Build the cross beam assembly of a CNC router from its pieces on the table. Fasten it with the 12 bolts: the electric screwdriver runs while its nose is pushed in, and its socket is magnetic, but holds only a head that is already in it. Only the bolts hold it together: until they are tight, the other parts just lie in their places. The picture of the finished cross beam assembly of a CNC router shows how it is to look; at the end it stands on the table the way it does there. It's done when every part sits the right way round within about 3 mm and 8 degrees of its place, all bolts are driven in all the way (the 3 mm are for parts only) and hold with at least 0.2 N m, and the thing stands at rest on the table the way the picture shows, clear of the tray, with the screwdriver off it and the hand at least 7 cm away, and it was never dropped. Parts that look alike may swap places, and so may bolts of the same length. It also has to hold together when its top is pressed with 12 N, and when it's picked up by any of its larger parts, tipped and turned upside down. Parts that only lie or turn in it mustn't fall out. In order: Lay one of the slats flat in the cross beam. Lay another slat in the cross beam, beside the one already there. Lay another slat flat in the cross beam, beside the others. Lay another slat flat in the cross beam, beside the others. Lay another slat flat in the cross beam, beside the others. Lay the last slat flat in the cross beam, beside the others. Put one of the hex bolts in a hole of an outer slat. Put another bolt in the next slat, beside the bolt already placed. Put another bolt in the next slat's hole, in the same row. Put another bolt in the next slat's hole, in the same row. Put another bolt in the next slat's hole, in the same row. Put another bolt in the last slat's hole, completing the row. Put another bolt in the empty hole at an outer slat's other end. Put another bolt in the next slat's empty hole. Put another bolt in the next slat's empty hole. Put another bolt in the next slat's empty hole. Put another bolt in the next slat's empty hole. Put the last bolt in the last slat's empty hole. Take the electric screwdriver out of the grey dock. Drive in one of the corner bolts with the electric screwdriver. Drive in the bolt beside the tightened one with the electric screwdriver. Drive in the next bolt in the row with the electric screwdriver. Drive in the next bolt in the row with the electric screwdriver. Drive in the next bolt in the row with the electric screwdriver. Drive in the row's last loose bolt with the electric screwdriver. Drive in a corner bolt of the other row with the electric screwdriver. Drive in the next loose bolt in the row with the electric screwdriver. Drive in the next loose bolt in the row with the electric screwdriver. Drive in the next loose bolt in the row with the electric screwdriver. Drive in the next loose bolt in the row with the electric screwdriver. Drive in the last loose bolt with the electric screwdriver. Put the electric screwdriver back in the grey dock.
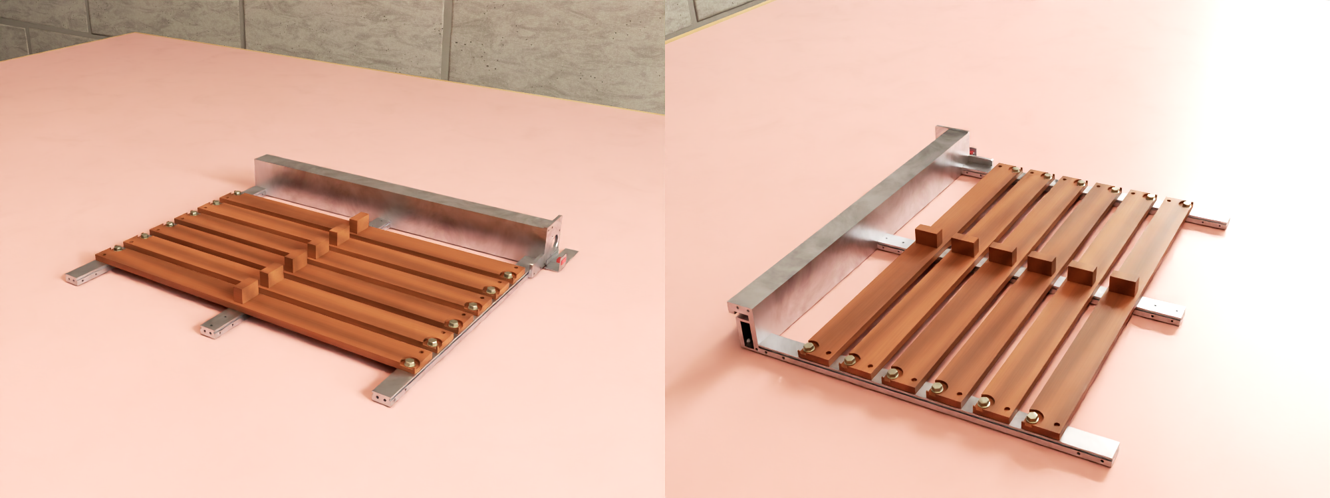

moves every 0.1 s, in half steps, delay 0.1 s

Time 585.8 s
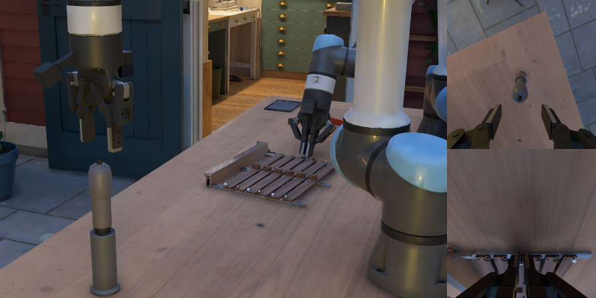C517 R557624640480592465587500450006 L456568476500600500429500570062

R500500500
hold
hold
hold
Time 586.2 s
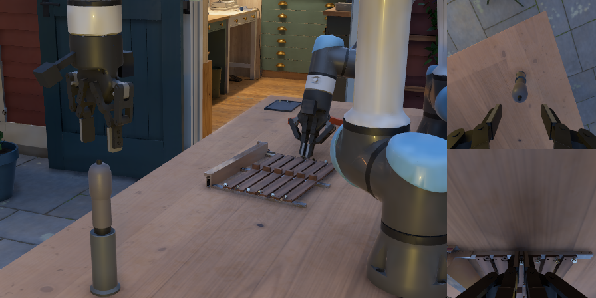C517 R557623640480592465587500450006 L456568476500600500429500570062

hold
hold
hold
hold
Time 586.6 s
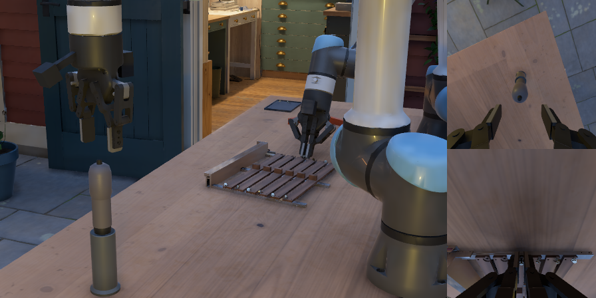C517 R557624640480592465587500450006 L456568476500600500429500570062

hold
hold
hold
hold
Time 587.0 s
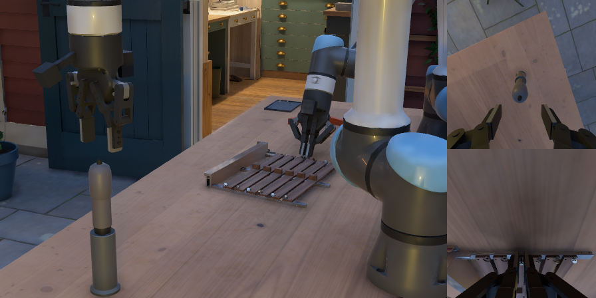C517 R557624640480592465587500450006 L456568476500600500429500570062

hold
hold
hold
hold
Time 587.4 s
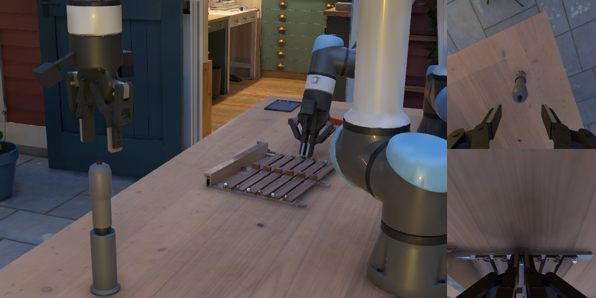C517 R557624640480592465587500450006 L456568476500600500429500570062

hold
hold
hold
hold
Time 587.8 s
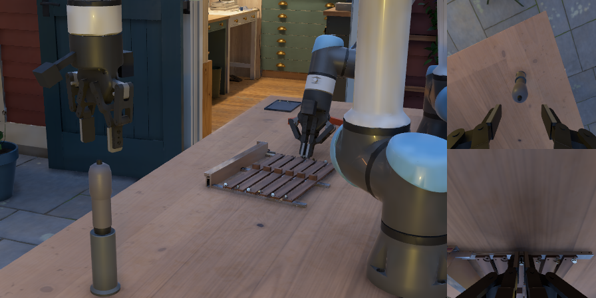C517 R557624640480592465587500450006 L456568476500600500429500570062

hold
hold
hold
hold
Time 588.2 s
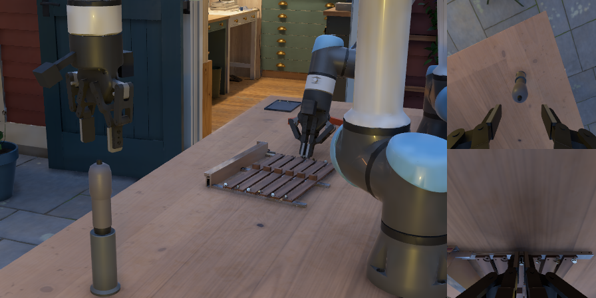C517 R557624640480592465587500450006 L456568476500600500429500570062

hold
hold
hold
hold
